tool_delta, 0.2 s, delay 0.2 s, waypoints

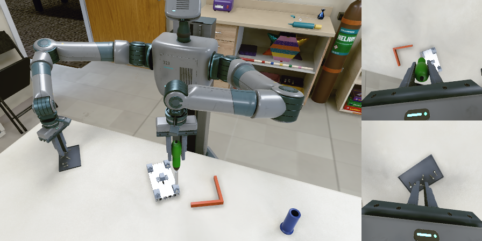R -548 844 814, 0 100 0, -34 0 -94, 15. L -11 651 607, 0 100 0, -100 0 -9, 36. Base. Camera 889, 0 63 78, 100 -1 0

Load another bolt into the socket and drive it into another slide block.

R499500499500500502494 L500499500500500500490 B500500500
